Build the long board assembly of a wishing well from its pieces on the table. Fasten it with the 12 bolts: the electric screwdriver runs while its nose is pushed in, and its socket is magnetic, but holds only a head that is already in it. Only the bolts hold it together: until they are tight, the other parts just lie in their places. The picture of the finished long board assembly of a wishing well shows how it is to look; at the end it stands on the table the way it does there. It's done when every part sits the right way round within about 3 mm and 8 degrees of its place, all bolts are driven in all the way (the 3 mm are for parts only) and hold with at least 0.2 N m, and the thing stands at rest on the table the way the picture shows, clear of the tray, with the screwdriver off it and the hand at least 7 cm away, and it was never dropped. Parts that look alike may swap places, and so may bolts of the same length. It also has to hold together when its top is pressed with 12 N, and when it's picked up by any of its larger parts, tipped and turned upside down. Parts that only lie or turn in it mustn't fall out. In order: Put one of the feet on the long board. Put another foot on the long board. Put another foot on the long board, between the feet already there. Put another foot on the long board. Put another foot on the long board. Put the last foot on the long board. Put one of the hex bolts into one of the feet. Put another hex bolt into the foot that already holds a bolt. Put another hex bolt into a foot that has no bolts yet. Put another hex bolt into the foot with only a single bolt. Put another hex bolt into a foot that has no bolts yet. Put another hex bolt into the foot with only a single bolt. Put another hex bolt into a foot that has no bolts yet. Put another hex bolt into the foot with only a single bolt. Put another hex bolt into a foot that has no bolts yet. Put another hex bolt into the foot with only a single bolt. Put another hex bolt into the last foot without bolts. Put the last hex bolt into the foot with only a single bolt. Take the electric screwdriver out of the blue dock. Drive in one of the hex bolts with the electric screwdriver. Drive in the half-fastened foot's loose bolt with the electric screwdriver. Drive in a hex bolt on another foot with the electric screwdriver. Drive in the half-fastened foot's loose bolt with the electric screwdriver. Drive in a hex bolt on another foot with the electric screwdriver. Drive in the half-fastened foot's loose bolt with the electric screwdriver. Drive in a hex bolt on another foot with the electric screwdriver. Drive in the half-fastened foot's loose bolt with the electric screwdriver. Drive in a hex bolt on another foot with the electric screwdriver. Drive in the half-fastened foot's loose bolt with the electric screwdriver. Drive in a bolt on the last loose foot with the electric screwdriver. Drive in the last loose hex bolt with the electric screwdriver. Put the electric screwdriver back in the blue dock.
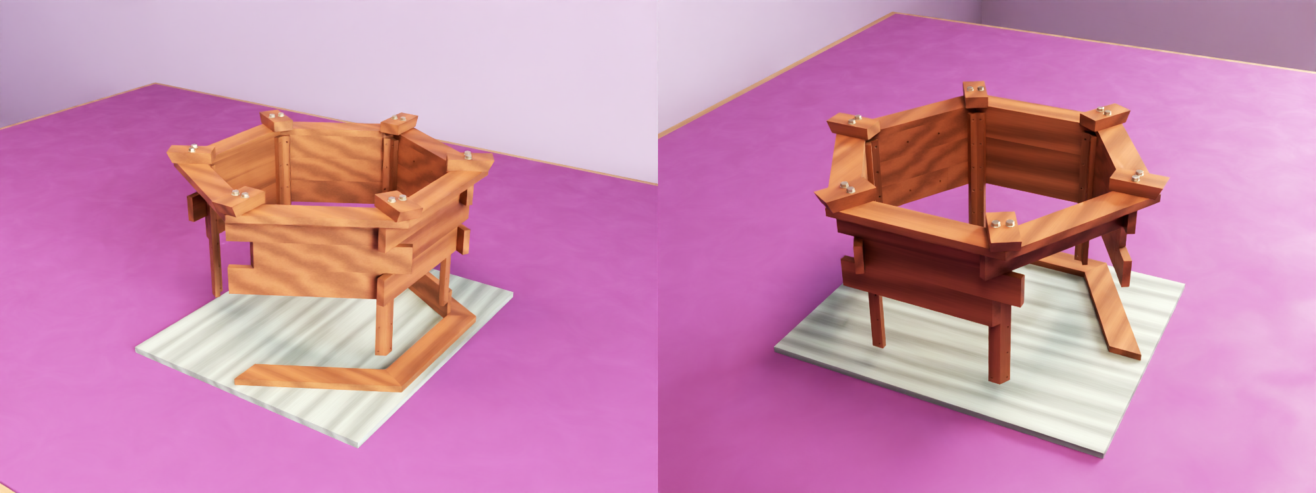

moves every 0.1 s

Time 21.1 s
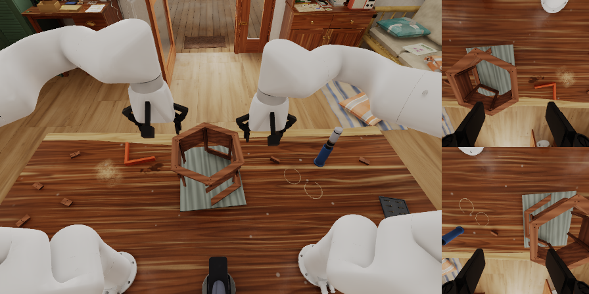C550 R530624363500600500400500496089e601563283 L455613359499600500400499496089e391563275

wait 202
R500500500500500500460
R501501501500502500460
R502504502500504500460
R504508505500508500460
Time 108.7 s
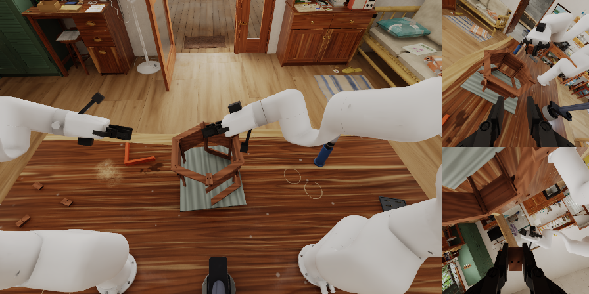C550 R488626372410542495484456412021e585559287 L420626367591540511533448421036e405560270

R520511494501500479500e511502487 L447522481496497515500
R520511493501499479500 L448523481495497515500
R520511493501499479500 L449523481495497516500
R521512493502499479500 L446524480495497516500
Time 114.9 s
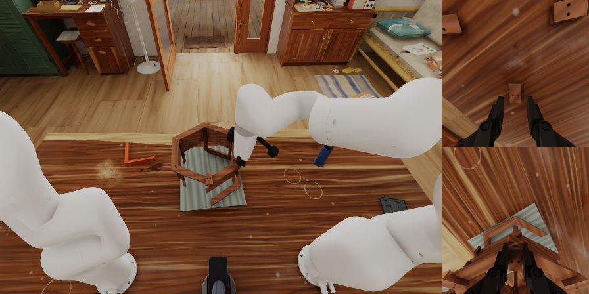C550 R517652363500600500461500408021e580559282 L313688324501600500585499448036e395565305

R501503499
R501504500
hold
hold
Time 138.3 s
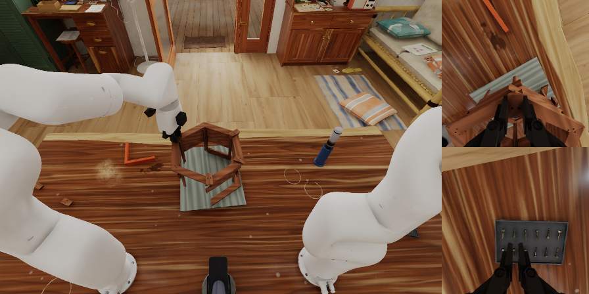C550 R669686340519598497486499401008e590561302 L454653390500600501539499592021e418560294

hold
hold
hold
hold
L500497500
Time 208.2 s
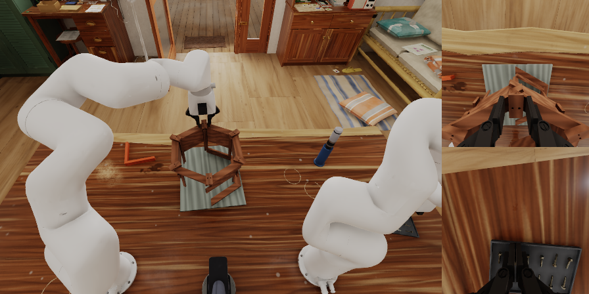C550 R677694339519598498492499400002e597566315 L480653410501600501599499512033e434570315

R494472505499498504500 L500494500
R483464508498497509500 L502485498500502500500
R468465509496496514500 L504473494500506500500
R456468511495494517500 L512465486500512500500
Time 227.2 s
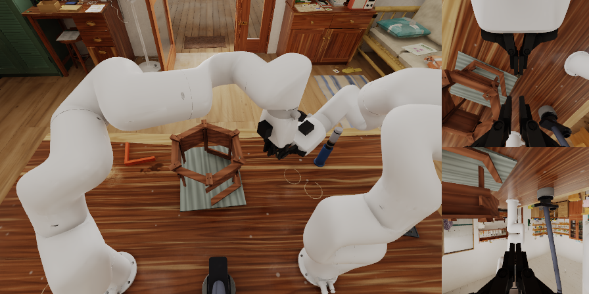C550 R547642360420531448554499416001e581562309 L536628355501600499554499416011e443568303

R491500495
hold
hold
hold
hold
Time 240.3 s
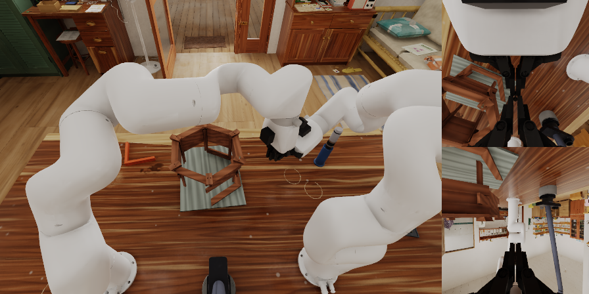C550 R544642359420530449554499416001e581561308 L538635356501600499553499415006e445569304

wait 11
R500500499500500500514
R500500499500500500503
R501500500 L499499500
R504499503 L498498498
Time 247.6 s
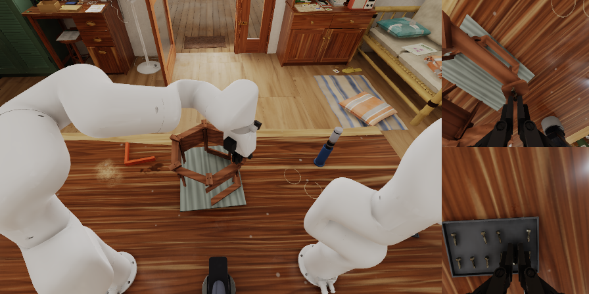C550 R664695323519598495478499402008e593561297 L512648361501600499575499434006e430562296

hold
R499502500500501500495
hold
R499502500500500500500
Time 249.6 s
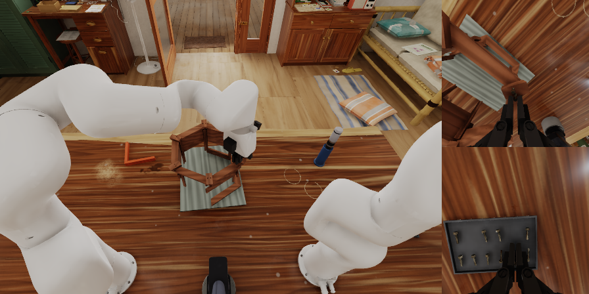C550 R664693323518598495478499403002e592560296 L511649361501600499575499434006e430562296

R492470505499497507500 L500505500
R479464511498495512500 L500504500
R465466516497493516500 L500502500
R457467521496492518500
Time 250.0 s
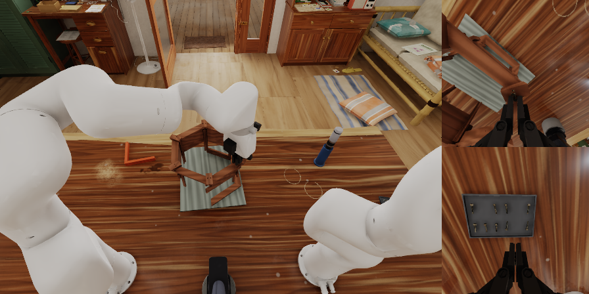C550 R653680328502600493486494401002e583559283 L512650361501600499575499434006e431562297

R454471522496492519500 L499501500500500500514
R452475523496492520500 L500501500500500500505
R451478523497492520500
R449479523497491520500
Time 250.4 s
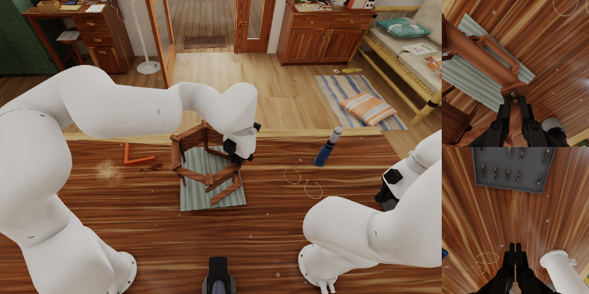C550 R635670337478597487499487401002e580560279 L511650361501600499575499434011e431562297

R450481521497492519500 L500499500
R449480522497492519500
R450480521497492519500
R448480521497492520500
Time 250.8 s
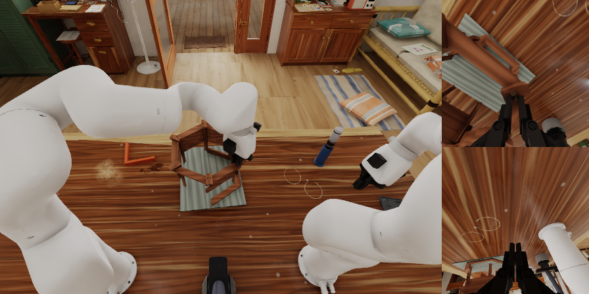C550 R614662345457588480514484402002e582559282 L511650361501600499575499434011e430562297

R447481520496492520500
R446481520496492520500
R446481521497492520500 L500499500
R448482521497492519500 L500496500
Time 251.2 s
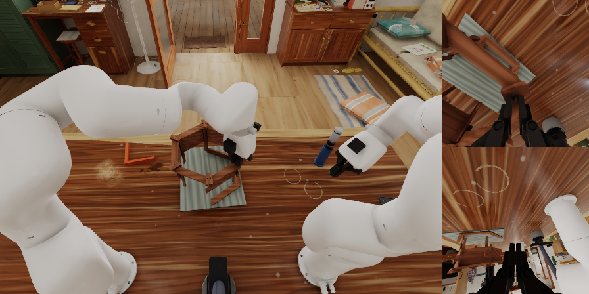C550 R593654353439573470529485405002e583559289 L511650361501600499575499434011e430562296

R450483521497492519500 L501489499
R447483520497492519500 L505476497500503500500
R446483517497493519500 L511465493500507500500
R444483515497492519500 L522459489500511500500
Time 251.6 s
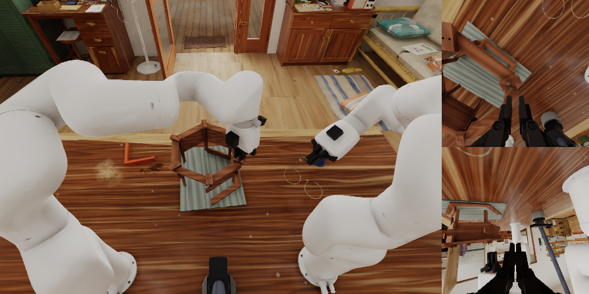C550 R572647360427555459543490410002e584560300 L514639359501600500571499429011e430562295

R446484512496492519500 L531460486500512501500
R446486507496492519500 L539465485500513501500
R448490502497493518500 L540472487500512501500
R459494496498496513500 L537489493500510501500
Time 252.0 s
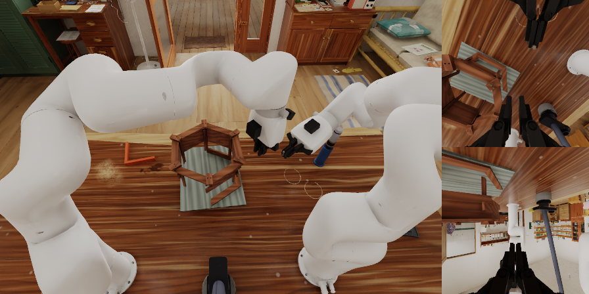C550 R551642363421534449554498416002e583562309 L530626354501600500557500418011e436564299

R471497492 L529503501500507500500
R485499493500501502500 L517510504
R490500495 L509506504
L504502501
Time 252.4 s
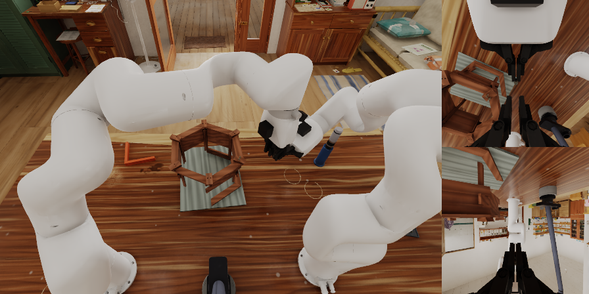C550 R545642360420531449554499416002e581561308 L536628355501600500554499416011e443568303

hold
hold
hold
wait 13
L501501501
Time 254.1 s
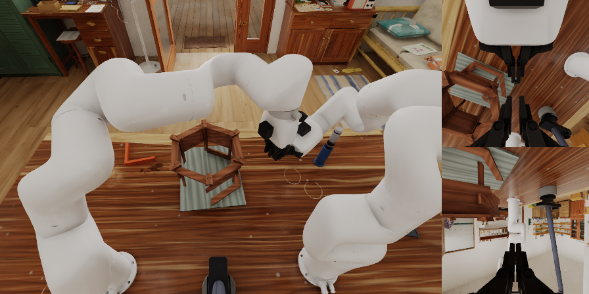C550 R545642360420531449554499416002e581561308 L536628355501600500554499416011e443568303

L502503502
L504507503
L506511504
L506512503
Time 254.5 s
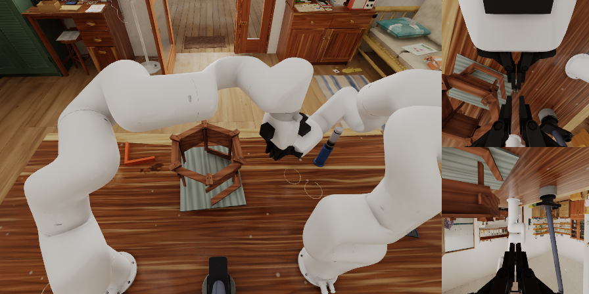C550 R545642360420531449554499416002e581561308 L538632356500600500554499416011e445569304

L504510501
L502507500
L500505499
hold
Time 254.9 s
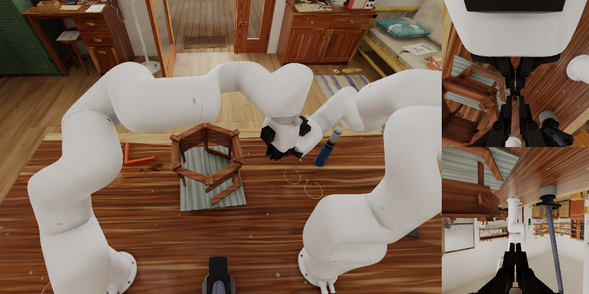C550 R545642360420531449554499416002e581561308 L539635356500600500554499416011e445570305

hold
L501499501500500500500
L501500501500500500489
hold
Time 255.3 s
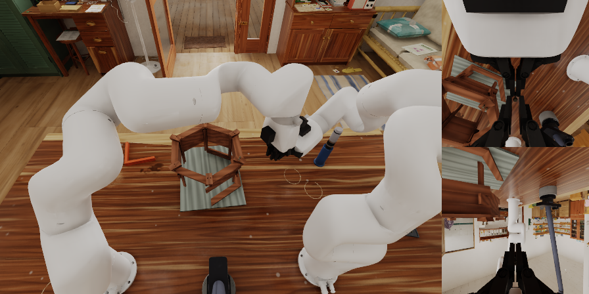C550 R545642360420531449554499416002e581561308 L539635356501600500554499416011e446570305

hold
hold
hold
hold
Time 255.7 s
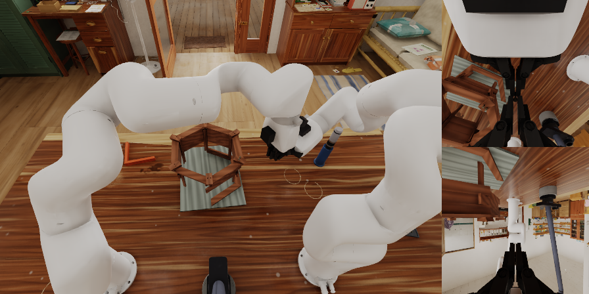C550 R545642360420531449554499416002e581561308 L539635356501600500554499416006e446570305

hold
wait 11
R500500500500500500514
R500500500500500500503
R501500500 L499499499
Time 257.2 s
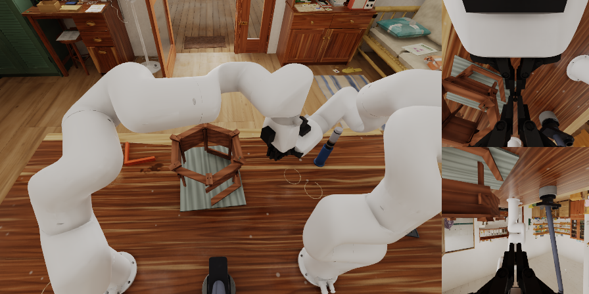C550 R545642360420531449554499416008e581561308 L539635356501600500554499416006e446570305

R504500502 L497498498
R509500505 L492496497
R518501508500501498500 L482493499
R527503507501502495500 L472490505
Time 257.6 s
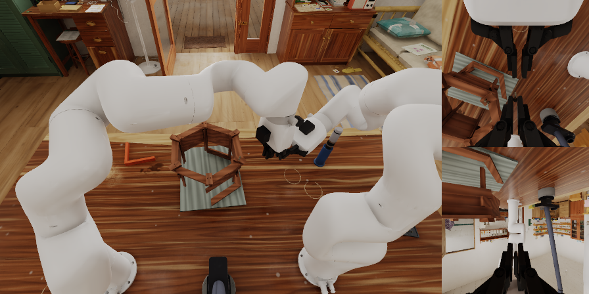C550 R550642362420532449553498415008e582562310 L534632356501600500554500416006e442568303

R537507497502505489500 L467491521
R544512486502507485500 L466497535
R545516478503508482500 L468502544
R544519474503508481500 L472504546
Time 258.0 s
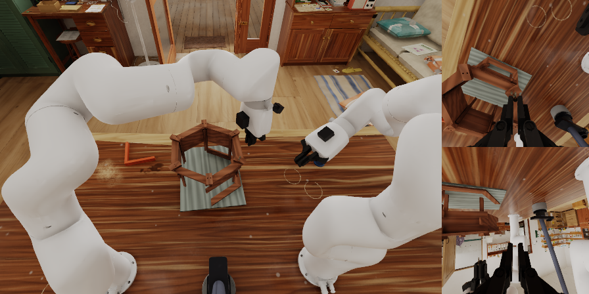C550 R567648356424550459543491410008e583560301 L521631370501600500554499416006e437566303

R542519475503507481500 L477506546
R542521475503508481500 L479509547
R541521476503507481500 L480514546
R543520477503508481500 L481520542
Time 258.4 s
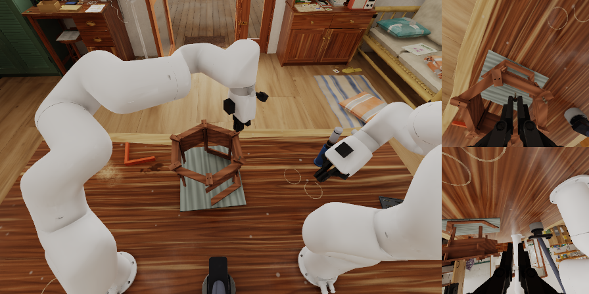C550 R584656346436570469530486406008e582559285 L512636388501600500554499416006e438569310

R544520478503508481500 L485527530
R544520479503507481500e493504469 L493526516e505505506
R545520480502507481500 L499517506
R546520482503508480500 L500510502
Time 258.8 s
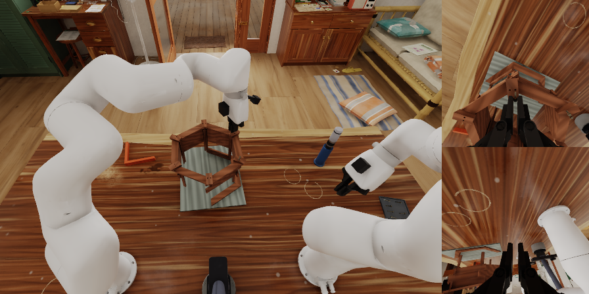C550 R603664338452585478515483403008e580560274 L509645395500600499554499416006e440571314

R547521484503508480500 L499503500
R546522486503507481500 L500501499
R548523488503508481500
R548521492503508480500
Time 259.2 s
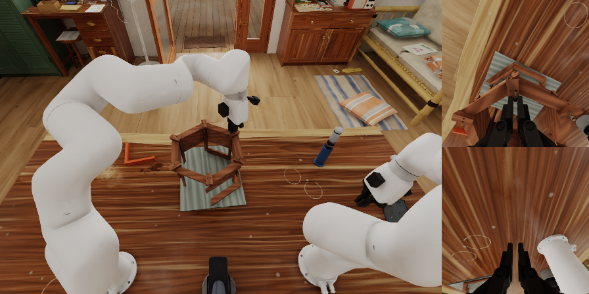C550 R622673332473595487499486401008e576561271 L509645395501600500554499416006e440571314

R549519494503508480500
R550519495502508480500
R551518496503508481500
R550518498503507481500
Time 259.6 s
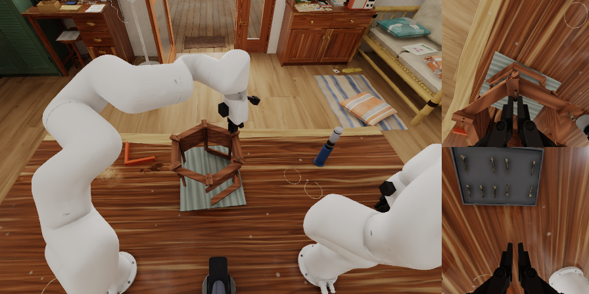C550 R642680330497600492485492401008e578560277 L509645395501600500554499416006e440571314

R546516501503507482500
R540515503502506483500
R529511503502505487500
R517506502502503492500
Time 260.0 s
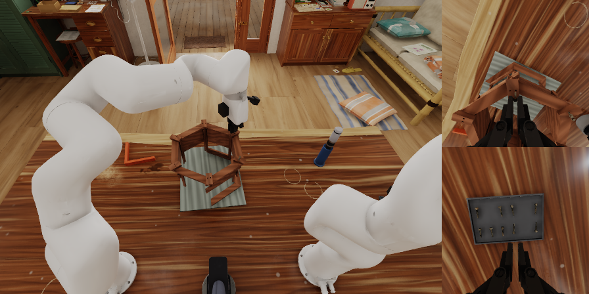C550 R656686331516598494476498403008e584559287 L509645395501600500554499416006e440571314

R509502501501501496500
hold
hold
hold
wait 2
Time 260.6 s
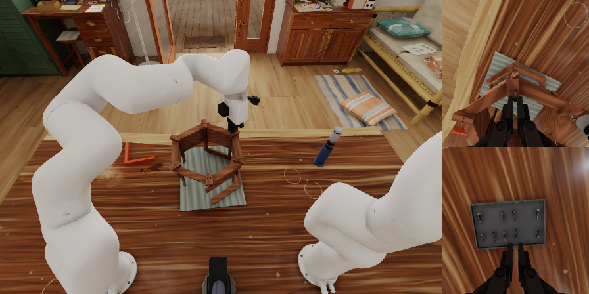C550 R658686331518598495476499403008e585559288 L509645395501600500554499416006e440571314

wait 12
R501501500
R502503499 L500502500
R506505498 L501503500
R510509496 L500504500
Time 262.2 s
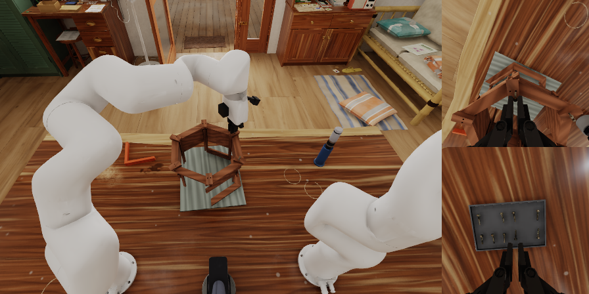C550 R659687331518598494476499403008e586559290 L509646395501600500554499416006e440571314

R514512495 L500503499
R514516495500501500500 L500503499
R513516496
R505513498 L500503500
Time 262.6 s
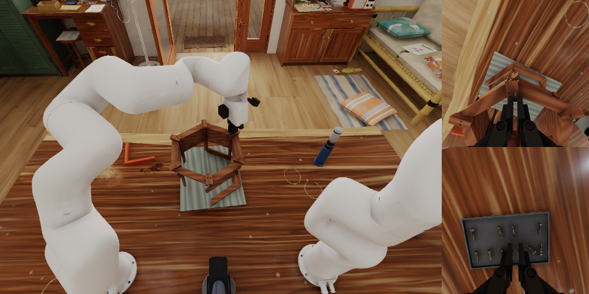C550 R664693329518598494475499403008e592561298 L509647394501600500554499416006e440571314

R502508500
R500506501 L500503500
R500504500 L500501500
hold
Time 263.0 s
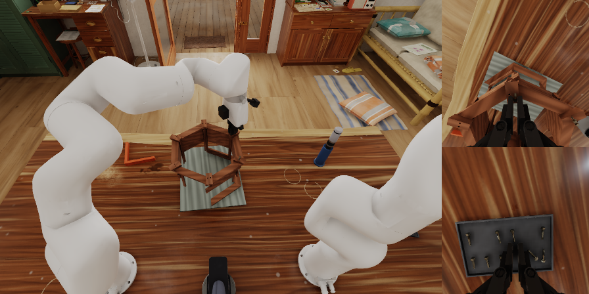C550 R665695329518598495475499403008e594561300 L509648395501600500554499416006e440571314

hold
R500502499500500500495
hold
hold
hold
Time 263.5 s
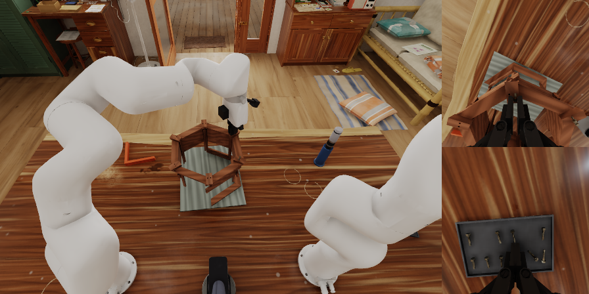C550 R665695329518598495475500403000e595561300 L509648394501600500554499416006e440571314

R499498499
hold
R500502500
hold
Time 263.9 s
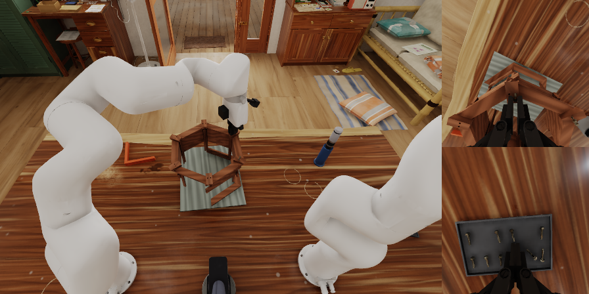C550 R665695329518598495475499403000e594561300 L509648395501600500554499416006e440571314

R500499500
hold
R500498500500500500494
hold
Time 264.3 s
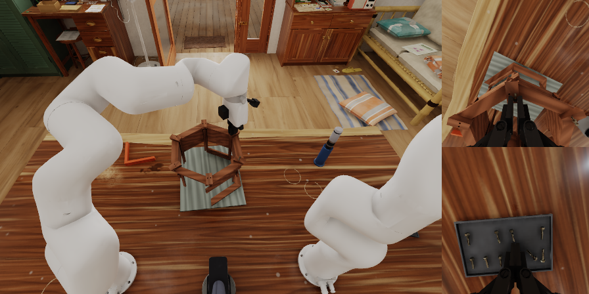C550 R664695329518598495475499403000e594561300 L509648394501600500554499416006e440571314

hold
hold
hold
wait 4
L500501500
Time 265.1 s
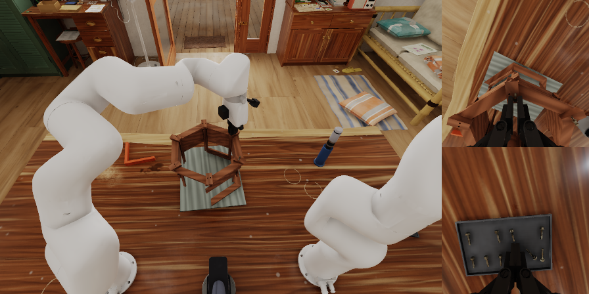C550 R664695329518598495475499403000e594561299 L509648395501600500554499416006e440571314

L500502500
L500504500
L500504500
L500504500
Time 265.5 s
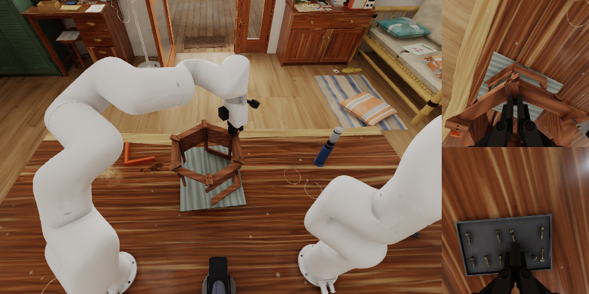C550 R664695329518598495475499403000e594561299 L509649395501600500554499416006e440572314

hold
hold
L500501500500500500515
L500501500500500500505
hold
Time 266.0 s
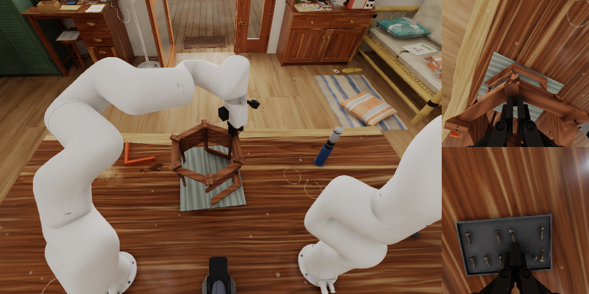C550 R664695329518598495475499403000e594561299 L509650395501600500554499416010e440572314

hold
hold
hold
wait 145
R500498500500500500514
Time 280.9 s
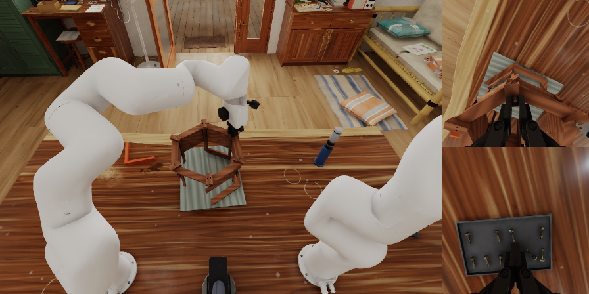C550 R664695329518598495475499403000e594561299 L509650395501600500554499416011e440572314

R500494500500500500509
R500489500500498500500
R500485499500495500500
R498485497500490500500
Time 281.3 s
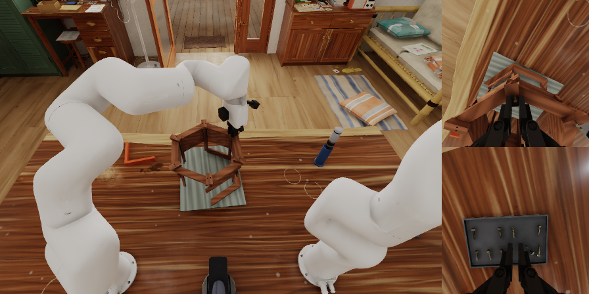C550 R664690329518598496480499402008e591560296 L509650395501600500554499416011e440572314

R496489495500485500500
R493494493500481500500
R494496493500480500500
R494496492500480500500
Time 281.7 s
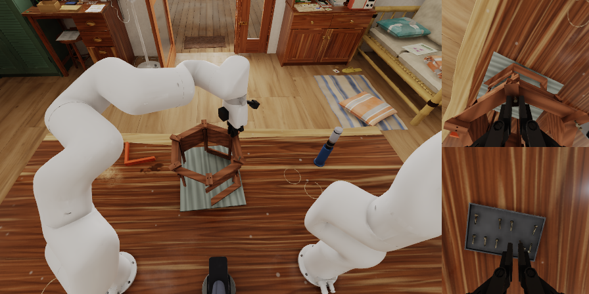C550 R662687326519598501506499400008e587559289 L509650395501600500554499416011e440572314

R493498493500479500500
R493498492501479500500
R494498493501480500500
R494499492500481500500
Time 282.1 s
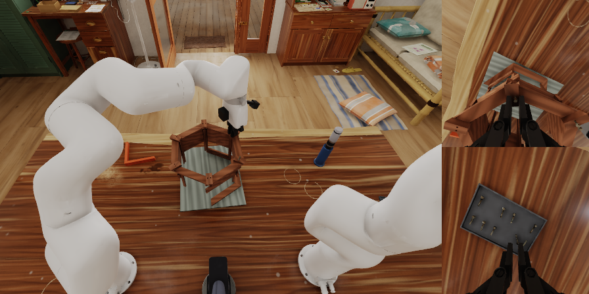C550 R659686323518598507535500406008e583559283 L509650395501600500554499416011e440572314

R494499493500482499500
R495499493500485500500
R497499495500489500500
R498500498500493500500
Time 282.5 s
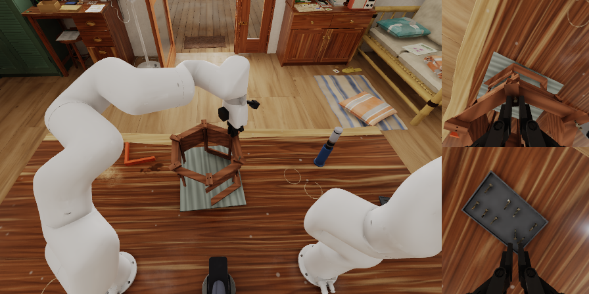C550 R658686321517598511553500415008e581560279 L509650395501600500554499416011e440572314

hold
hold
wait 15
R501501500
R502502501
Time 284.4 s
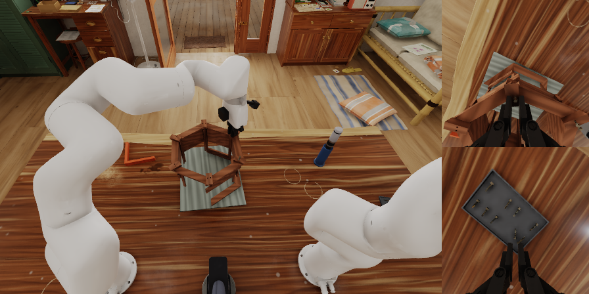C550 R658687321516598511553500415008e581560278 L509650395501600500554499416011e440572314

R506505504500501500500
R509508507
R512512508500501500500
R514516507500502500500
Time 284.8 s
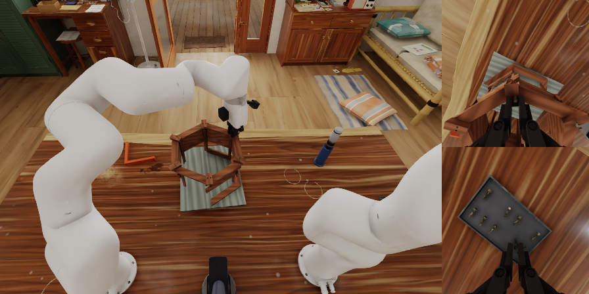C550 R662690323516598511552501415008e587559285 L509650395501600500554499416011e440572314

R511516505
R506512502
R502509500
R500506501
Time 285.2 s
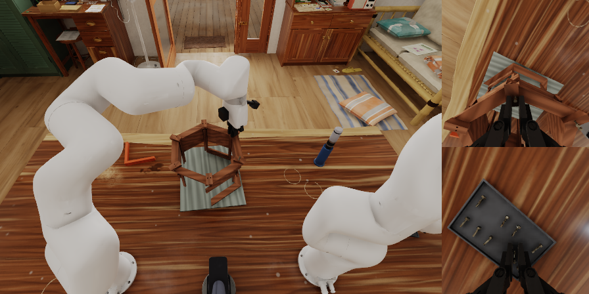C550 R664695324516598510551501414008e592561299 L509650395501600500554499416011e440572314

hold
R500501501
R500501501500500500492
hold
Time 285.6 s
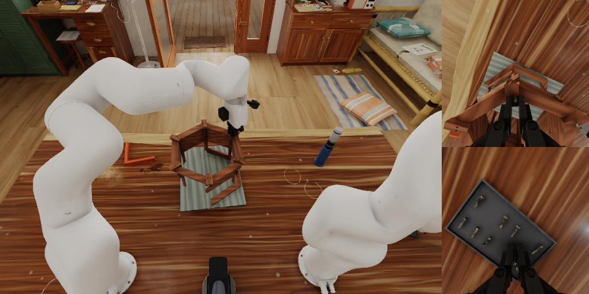C550 R664695324516598510551500414008e592561300 L509650395501600500554499416011e440572314

hold
hold
hold
R498501500500500500500
